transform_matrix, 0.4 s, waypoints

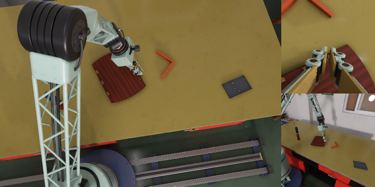R 598 -358 79, -15 -34 -93, -97 24 7, 6. Base. Camera 107 -308 1235, 30 -3 -95, -14 -99 -1
matrix: -0.196 -0.969 -0.152 0.598 -0.908 0.237 -0.345 -0.358 0.370 0.070 -0.926 0.079; gripper: 0.006
base: 0.000 0.000 0.000

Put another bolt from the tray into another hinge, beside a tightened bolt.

matrix: -0.134 -0.990 -0.034 0.631 -0.986 0.137 -0.099 -0.199 0.103 0.020 -0.994 0.072; gripper: 0.000
